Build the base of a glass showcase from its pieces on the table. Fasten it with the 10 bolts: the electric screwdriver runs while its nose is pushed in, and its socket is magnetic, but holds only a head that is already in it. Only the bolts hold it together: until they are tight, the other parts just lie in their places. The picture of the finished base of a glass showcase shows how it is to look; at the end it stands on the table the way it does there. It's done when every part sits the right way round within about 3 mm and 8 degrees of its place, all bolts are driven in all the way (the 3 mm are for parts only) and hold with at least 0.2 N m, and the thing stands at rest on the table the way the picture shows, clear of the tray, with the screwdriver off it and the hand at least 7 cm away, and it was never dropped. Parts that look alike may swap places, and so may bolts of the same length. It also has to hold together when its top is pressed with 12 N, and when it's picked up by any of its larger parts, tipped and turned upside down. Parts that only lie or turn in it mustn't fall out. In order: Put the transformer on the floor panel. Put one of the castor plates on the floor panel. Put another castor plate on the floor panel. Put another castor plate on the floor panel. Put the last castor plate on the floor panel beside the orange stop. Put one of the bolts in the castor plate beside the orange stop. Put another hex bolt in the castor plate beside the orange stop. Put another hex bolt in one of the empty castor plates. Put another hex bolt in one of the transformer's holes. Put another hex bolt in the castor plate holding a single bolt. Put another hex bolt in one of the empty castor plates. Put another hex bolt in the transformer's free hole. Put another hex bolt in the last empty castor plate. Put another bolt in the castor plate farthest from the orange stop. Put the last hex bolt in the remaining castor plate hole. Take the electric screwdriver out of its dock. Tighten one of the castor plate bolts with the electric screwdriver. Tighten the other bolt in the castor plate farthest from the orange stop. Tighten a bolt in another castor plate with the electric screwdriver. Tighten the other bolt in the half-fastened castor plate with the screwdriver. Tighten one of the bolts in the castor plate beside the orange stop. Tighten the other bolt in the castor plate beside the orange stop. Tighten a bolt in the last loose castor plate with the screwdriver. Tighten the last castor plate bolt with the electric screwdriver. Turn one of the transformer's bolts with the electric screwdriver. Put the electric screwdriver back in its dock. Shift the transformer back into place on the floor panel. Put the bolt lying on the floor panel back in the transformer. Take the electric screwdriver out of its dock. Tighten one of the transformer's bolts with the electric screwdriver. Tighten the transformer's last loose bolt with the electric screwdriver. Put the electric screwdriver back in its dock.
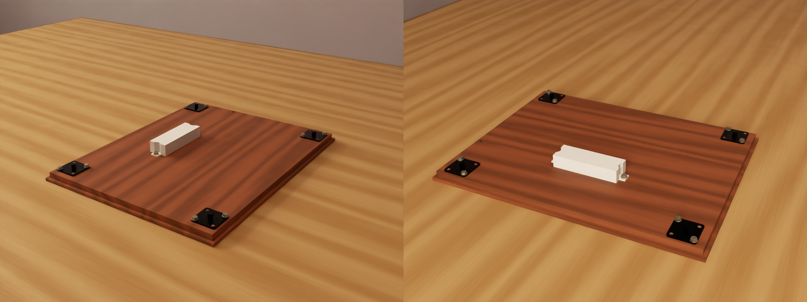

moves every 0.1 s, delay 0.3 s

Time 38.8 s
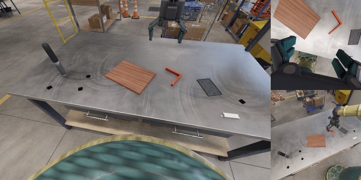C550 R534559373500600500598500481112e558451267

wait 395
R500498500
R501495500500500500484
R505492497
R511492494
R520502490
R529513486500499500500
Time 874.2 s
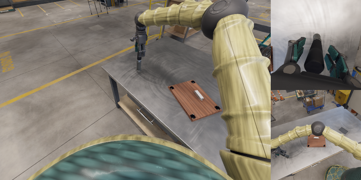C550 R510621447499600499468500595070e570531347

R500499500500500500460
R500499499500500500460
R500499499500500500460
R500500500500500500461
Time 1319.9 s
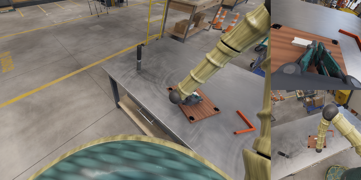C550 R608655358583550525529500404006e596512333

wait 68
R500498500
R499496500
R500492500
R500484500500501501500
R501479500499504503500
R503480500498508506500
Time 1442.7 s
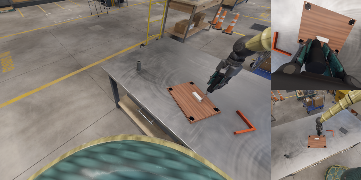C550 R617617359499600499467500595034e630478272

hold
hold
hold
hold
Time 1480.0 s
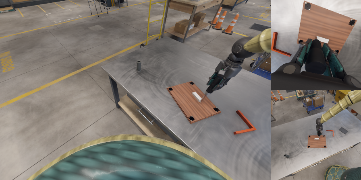C550 R617618359500600500467500595034e630478273

hold
hold
hold
hold
hold
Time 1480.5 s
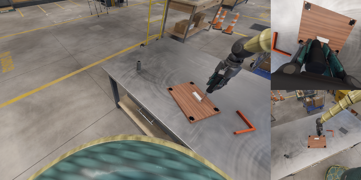C550 R617618359500600500467500595034e630477273

hold
hold
hold
hold
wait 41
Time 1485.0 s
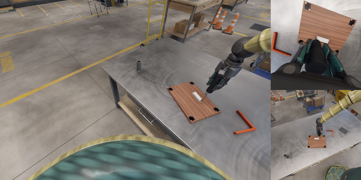C550 R617618359500600500467500595034e630477273

hold
hold
hold
hold
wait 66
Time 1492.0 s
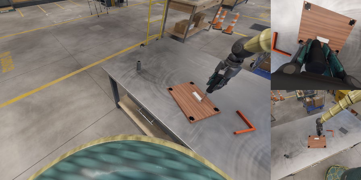C550 R617618359500600500467500595034e630477273

hold
R500500500
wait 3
R499501500
R499502500
hold
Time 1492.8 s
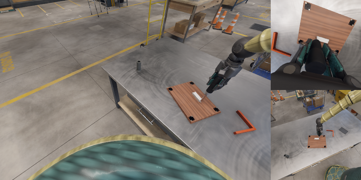C550 R617618359500600500467500595034e630478272

R499502500
hold
R499503500
hold
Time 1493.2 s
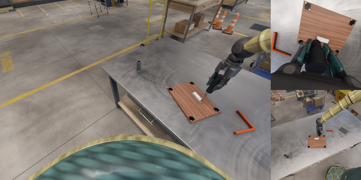C550 R617619359500600500467500595034e630478273

hold
R500502500
hold
R499503499
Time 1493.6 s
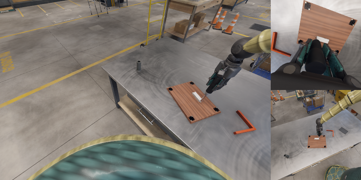C550 R617619359500600500467500595034e630478273

R499504499
R499501500
hold
hold
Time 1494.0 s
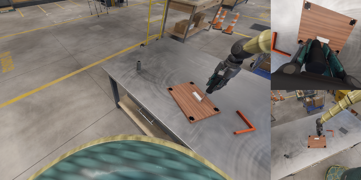C550 R617620359500600500467500595034e630478273

hold
hold
hold
hold
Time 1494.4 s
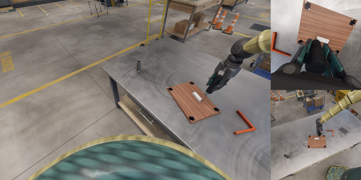C550 R617619359500600500467500595034e630478274

hold
hold
hold
hold
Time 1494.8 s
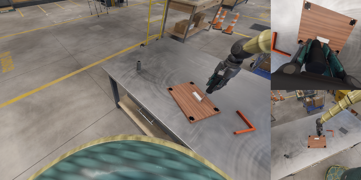C550 R617619359500600500467500595034e630478274

hold
hold
hold
hold
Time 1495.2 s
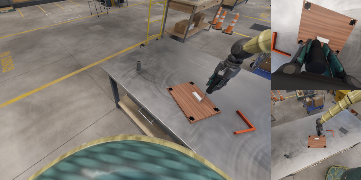C550 R617619359500600500467500595034e630478274

hold
hold
hold
hold
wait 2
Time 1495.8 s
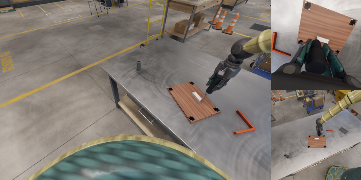C550 R617619359500600500467500595034e630478274

hold
hold
hold
hold
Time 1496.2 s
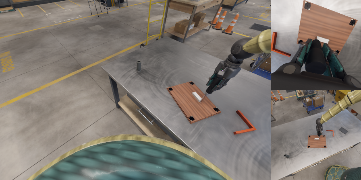C550 R617619359500600500467500595034e630478274

hold
hold
hold
hold
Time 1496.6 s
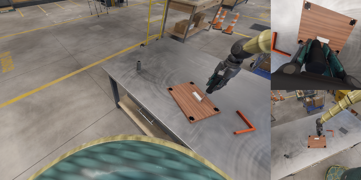C550 R617619359500600500467500595034e630478274

hold
hold
hold
hold
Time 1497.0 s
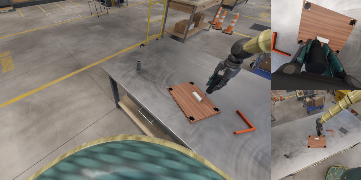C550 R617619359500600500467500595034e630478274

hold
hold
hold
hold
